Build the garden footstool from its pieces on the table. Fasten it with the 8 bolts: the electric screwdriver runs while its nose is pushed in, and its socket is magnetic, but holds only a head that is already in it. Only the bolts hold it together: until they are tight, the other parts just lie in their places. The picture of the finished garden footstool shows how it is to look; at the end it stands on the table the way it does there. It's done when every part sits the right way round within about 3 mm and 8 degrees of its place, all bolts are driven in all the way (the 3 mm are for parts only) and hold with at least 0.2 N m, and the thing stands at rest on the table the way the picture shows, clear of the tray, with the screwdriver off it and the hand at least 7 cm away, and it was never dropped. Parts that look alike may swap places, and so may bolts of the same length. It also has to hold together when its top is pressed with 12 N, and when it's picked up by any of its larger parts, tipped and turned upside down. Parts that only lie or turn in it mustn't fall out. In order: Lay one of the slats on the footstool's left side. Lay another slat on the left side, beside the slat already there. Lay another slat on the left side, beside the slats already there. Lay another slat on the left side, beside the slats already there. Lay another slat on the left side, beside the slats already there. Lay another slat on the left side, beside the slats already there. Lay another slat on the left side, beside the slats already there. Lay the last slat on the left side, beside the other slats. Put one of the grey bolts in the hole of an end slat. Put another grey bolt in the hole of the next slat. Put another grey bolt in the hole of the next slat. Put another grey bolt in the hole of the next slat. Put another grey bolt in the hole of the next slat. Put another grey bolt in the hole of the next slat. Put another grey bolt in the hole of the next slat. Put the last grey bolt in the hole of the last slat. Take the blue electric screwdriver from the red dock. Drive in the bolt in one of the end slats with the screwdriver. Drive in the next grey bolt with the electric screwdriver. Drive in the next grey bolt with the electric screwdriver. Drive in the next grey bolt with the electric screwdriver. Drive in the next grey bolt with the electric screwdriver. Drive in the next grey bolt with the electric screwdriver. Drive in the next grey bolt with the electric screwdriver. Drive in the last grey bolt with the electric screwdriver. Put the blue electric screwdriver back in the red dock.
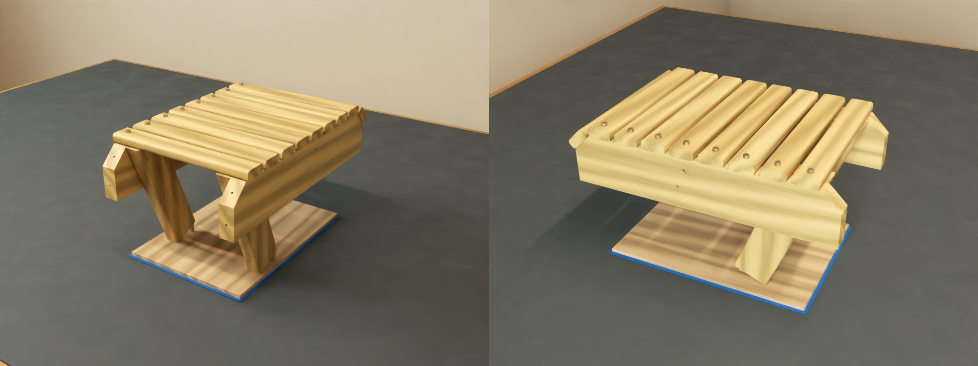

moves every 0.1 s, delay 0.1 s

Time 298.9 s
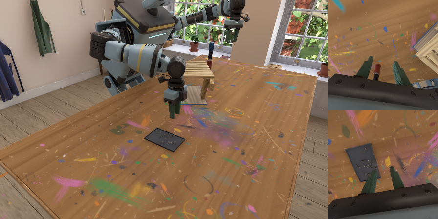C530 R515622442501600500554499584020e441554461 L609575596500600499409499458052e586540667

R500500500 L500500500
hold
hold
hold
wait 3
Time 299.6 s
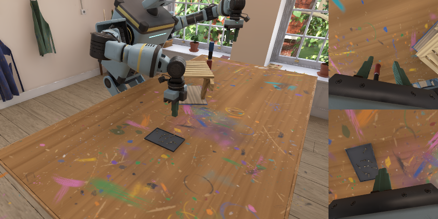C530 R515622442501600500554500584000e441554461 L609575596500600499409499458052e586540667

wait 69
B500495500
B500487500
B500480500
B500476500
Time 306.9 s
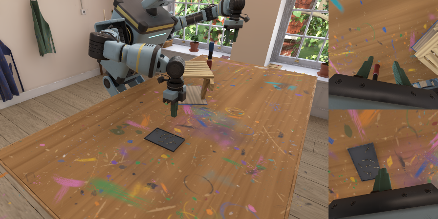C530 R512622438501600500554500584000e438554457 L607575592500600499409499458052e583540663

B500476500
B500482500
B500491500
hold
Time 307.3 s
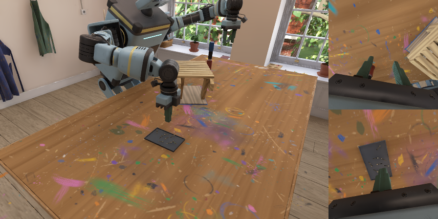C530 R507623431501600500554499584000e434554450 L601575585500600499409500458052e579540656

hold
hold
hold
hold
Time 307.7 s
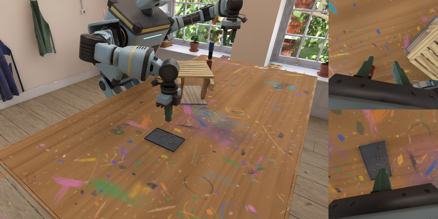C530 R508622432501600500554500584000e434554450 L602575586500600499409499458052e579540657

hold
hold
hold
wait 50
R497500500500498498500
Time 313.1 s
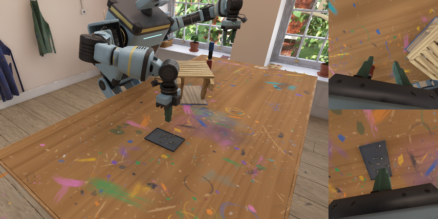C530 R508622432501600500554500584000e434554450 L602575586500600499409499458052e579540657

R495500500501496496500
R495503500502489490500
R498508500503481484530
R499511501502478480500
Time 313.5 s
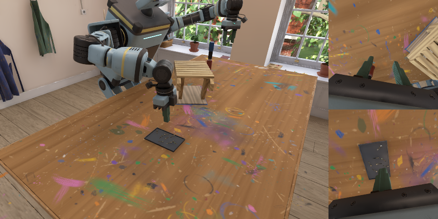C530 R506624432515599504539491592006e425556450 L602575586500600499409499458052e579540657

R500510502501478478500
R500509502499479478500
R501508501498479478500
R501508501496480478500
